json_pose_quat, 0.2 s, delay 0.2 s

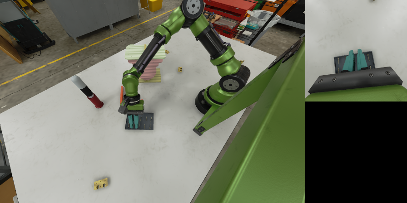R 200 404 813, -38 40 -83, 72 69 0, 13. Camera 28 452 1291, 36 -36 -86, -71 -71 0
{"arm": {"position": [0.200, 0.404, 0.813], "rotation": [0.265, -0.375, -0.881, -0.113], "gripper": 0.013}}

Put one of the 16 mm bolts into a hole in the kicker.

{"arm": {"position": [0.219, 0.399, 0.802], "rotation": [0.388, -0.358, -0.833, -0.167]}}
